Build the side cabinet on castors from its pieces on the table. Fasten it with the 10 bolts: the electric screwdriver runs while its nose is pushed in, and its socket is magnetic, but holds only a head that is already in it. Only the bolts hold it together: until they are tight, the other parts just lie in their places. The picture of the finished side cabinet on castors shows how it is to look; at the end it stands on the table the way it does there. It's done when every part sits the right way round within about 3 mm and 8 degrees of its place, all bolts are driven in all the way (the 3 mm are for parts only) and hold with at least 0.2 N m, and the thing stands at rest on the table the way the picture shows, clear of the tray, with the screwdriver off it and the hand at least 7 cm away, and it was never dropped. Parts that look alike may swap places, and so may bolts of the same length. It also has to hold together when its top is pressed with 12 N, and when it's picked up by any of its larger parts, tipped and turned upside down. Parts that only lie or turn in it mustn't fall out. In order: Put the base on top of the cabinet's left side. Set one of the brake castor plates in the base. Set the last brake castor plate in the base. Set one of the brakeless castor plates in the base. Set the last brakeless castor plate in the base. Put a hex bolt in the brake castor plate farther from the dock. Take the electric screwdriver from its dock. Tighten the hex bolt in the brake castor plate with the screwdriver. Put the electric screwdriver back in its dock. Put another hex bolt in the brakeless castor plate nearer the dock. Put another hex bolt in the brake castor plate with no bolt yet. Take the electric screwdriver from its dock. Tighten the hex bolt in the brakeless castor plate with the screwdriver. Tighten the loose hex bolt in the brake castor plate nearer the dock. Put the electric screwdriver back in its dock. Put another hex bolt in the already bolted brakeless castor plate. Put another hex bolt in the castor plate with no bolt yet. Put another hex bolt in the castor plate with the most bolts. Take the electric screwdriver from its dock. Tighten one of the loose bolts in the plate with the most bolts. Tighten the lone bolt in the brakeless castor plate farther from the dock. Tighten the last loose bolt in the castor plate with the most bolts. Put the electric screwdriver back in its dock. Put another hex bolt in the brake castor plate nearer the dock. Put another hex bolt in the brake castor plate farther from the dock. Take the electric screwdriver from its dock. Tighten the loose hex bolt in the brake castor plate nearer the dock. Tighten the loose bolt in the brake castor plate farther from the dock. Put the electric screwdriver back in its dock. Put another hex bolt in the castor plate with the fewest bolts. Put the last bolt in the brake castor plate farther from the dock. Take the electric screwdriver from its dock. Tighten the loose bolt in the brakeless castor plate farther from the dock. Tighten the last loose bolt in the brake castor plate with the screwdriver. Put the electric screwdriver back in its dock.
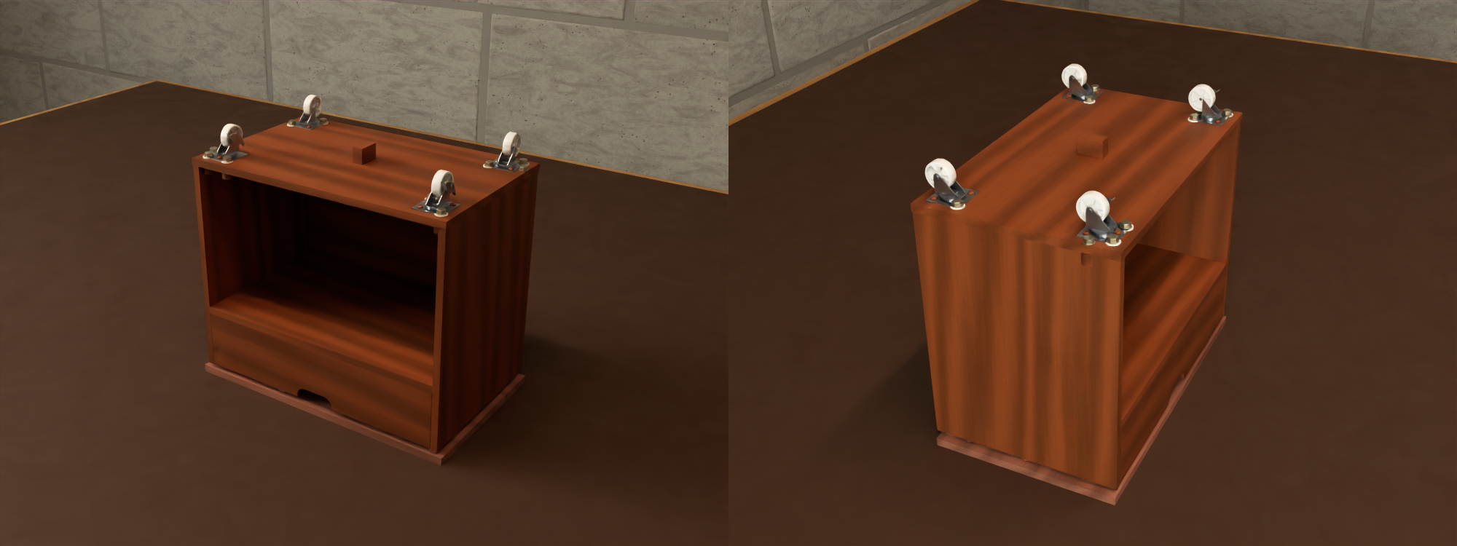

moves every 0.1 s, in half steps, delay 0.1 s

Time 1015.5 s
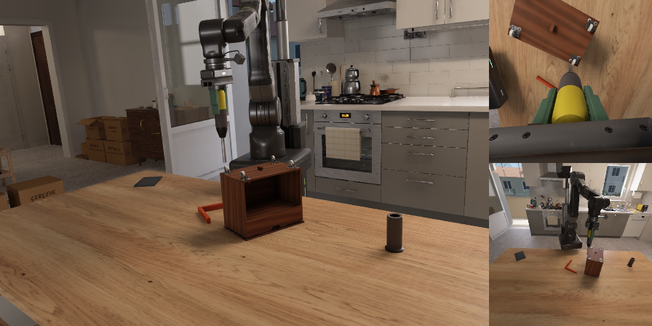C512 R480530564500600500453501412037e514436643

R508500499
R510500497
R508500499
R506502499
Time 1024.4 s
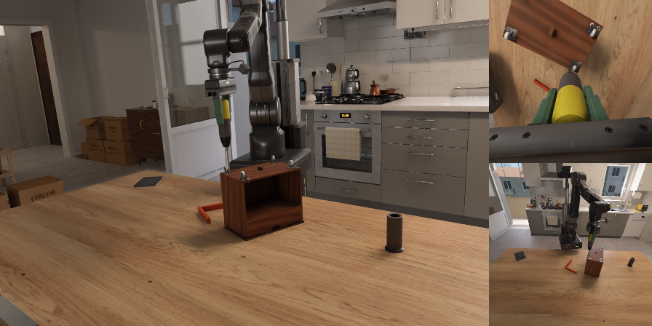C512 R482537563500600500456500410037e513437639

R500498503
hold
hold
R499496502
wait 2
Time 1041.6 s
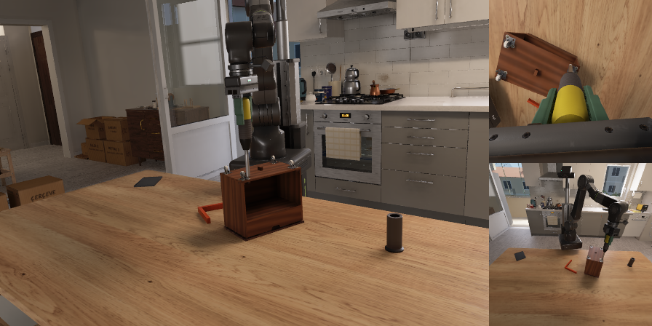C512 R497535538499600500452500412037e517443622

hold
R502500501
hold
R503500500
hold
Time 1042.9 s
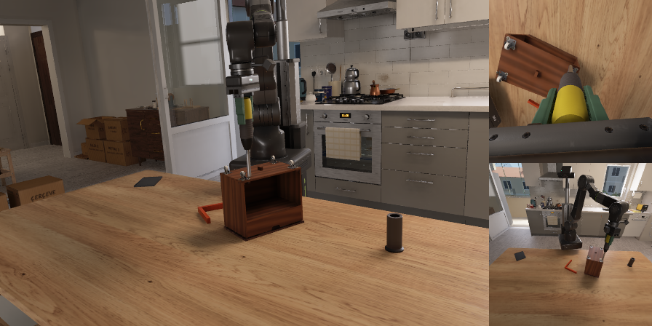C512 R498535538499600500452500412037e517443622

R500496503
hold
R500494503
R500490503
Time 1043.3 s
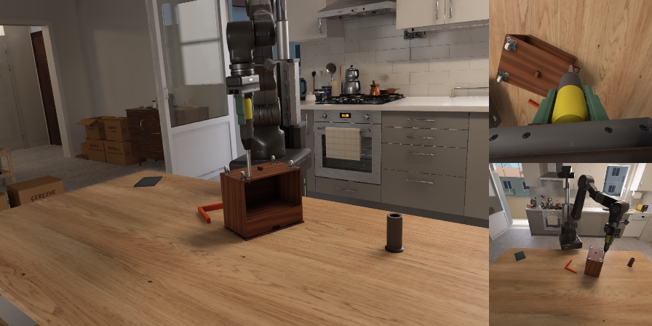C512 R498535538500600500452500412037e517443622

R500484503
R499480504
R498476503
R495478504
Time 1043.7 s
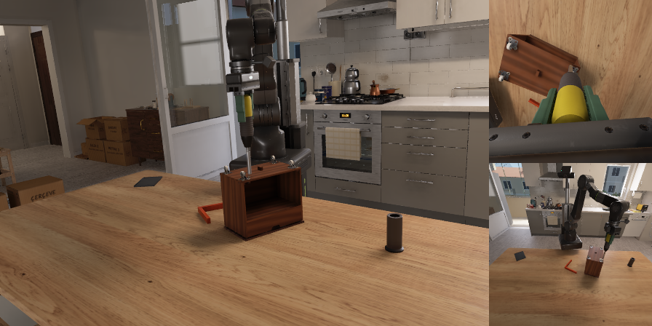C512 R498533538500600500452500412037e517442623

R491482505
R489486507
R488492509
R489498507
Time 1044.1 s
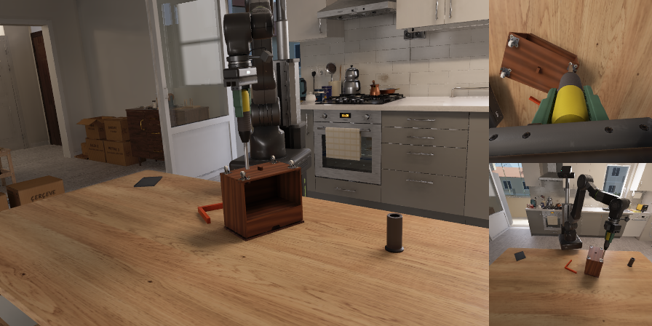C512 R497529538500600500452500412037e516442624

R492498507
hold
R498496503
hold
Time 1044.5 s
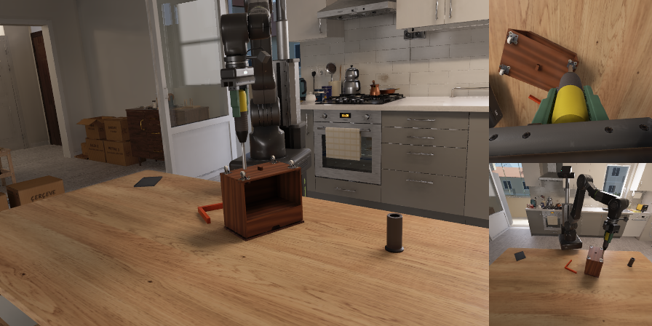C512 R495530539500600500453500412037e516442624

hold
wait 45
R503496502
R506496502
R509498502
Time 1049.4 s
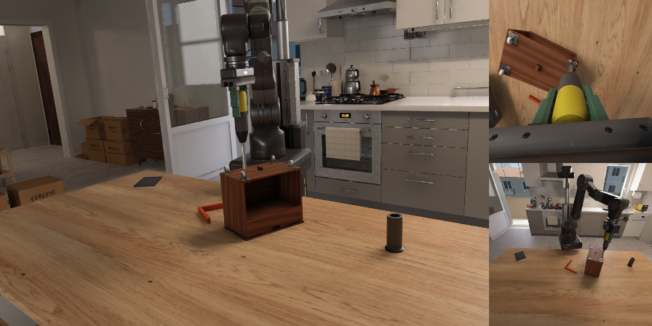C512 R495530539500600500452500412037e516442624

R510498500
R510498500
R510498500
R507500501
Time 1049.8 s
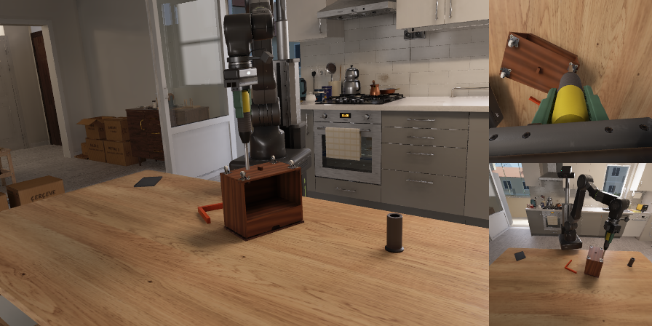C512 R497530539500600500452500412037e516442624

R503504502
R500506503
R500506503
R500504503
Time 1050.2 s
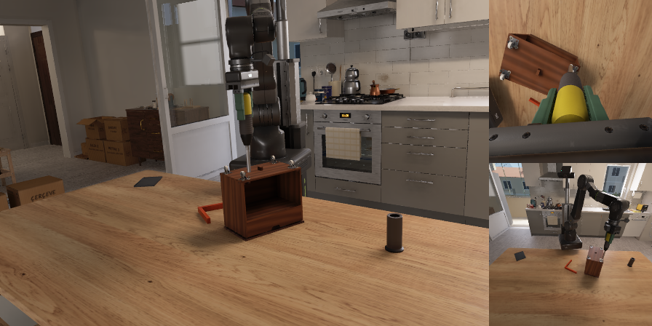C512 R498532538500600500452500412037e517442623

R499502504
R499502504
R499502504
R500502503
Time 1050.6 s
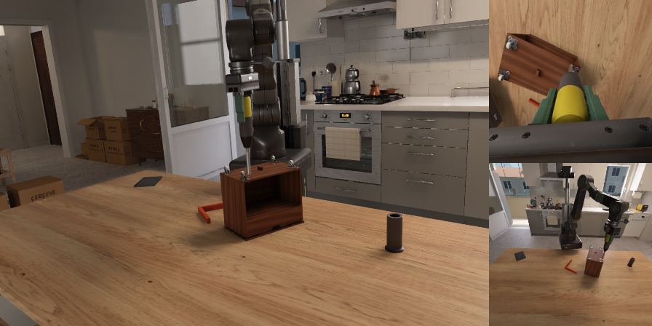C512 R498534538500600500452500412037e517442623

hold
R499498504
hold
hold
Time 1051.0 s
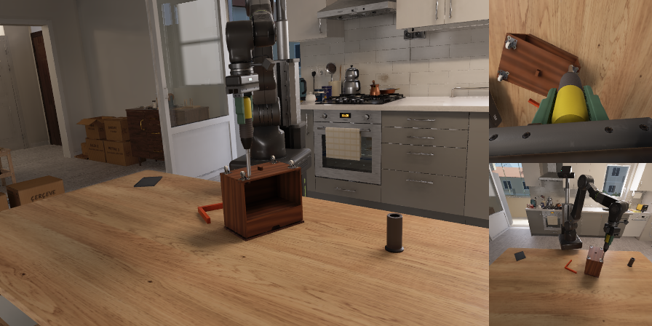C512 R498535539500600500452500412037e517442622

R499496502
R499498502
R500498503
hold
R500496503
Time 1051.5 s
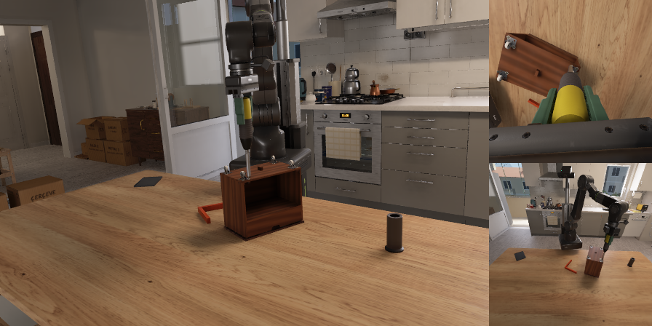C512 R498535538500600500452500412037e517442622

R500498503
hold
R502498504
hold
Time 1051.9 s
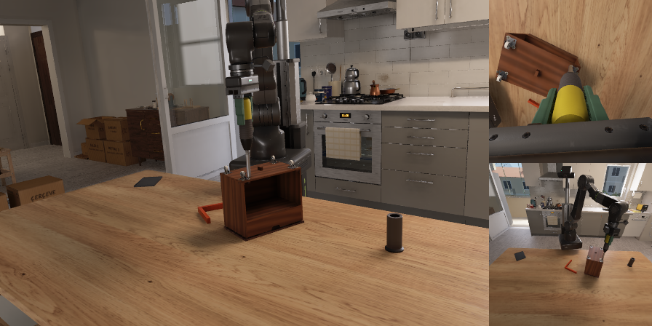C512 R498535538500600500452500412037e517442622

R502496504501500498500
hold
R500498503
hold
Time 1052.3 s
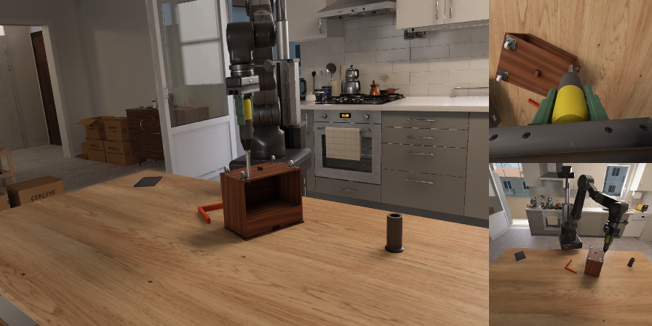C512 R498535538499600500452500412037e517442622

R499498502
hold
R499498502
R499498502
